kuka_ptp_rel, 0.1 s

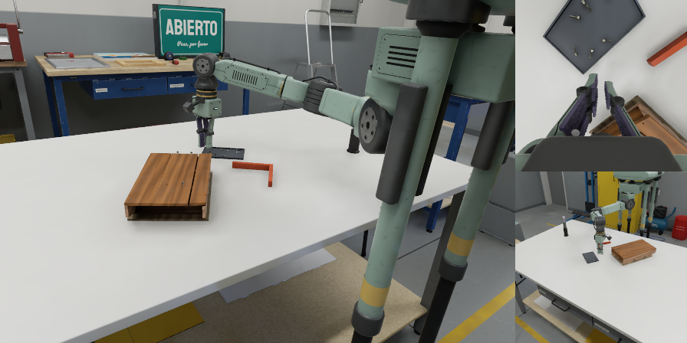R joints 27 84 -77 73 81 -101 122, 836 97 68, 0 0 -100, -98 -22 0, 11. Torso joints 621. Base. Camera -174 598 460, 75 -53 -40, -56 -83 5

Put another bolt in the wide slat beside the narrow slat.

PTP_REL {A1 0.47, A2 -0.59, A3 0.18, A4 -1.48, A5 -0.74, A6 0.39, A7 2.09}
